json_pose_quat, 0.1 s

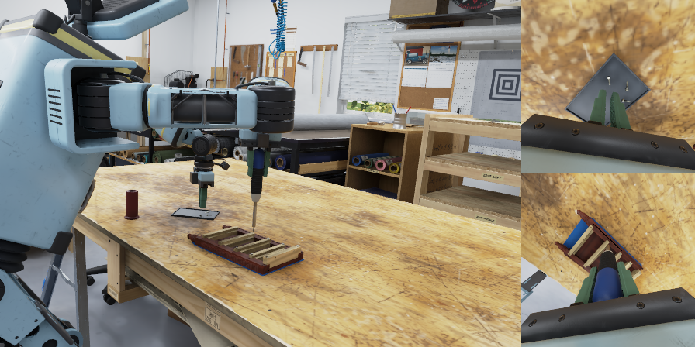R 513 -223 215, 0 0 -100, 87 -49 0, 32. L 558 100 38, 0 1 -100, -35 -93 -1, 10. Base. Camera -310 -1119 447, 67 72 -19, 74 -67 6
{"right": {"position": [0.513, -0.223, 0.215], "rotation": [0.001, -0.864, -0.504, 0.001], "gripper": 0.032}, "left": {"position": [0.558, 0.100, 0.038], "rotation": [0.004, -0.984, 0.180, 0.000], "gripper": 0.010}, "base": [0.000, 0.000, 0.000]}

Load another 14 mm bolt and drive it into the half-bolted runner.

{"right": {"position": [0.513, -0.222, 0.216], "gripper": 0.000}, "left": {"position": [0.560, 0.100, 0.037], "rotation": [0.003, -0.984, 0.176, -0.001]}}
